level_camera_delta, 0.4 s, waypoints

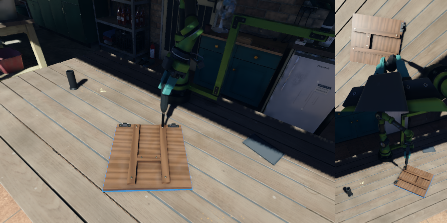R 17 365 595, -34 93 -14, -39 0 92, 29. Camera 593, 5 62 78, 100 -8 0

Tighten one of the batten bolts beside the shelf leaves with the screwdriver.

R500504500500500500471
